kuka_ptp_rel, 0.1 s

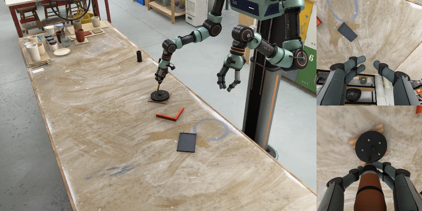R joints 4 7 81 1 -70 -24, 498 -307 124, 26 -10 -96, 88 42 20, 22, tips 0 -21 146, 12 19 146, -12 18 146. L joints 11 31 120 26 -107 -67, 500 360 406, 36 10 -93, -18 98 4, 17, tips 0 18 146, 12 -16 146, -12 -16 146. Torso joints 932. Base. Camera 1248 1256 1108, -34 -75 -57, -89 45 -6

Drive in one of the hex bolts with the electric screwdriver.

R: PTP_REL {A1 -0.11, A2 0.04, A3 0.53, A4 0.03, A5 -0.40, A6 0.02}
R: GRIP(7.3)
L: PTP_REL {A1 -0.03, A2 0.06, A3 0.03, A4 0.05, A5 0.02, A6 0.04}
L: GRIP(17.1)
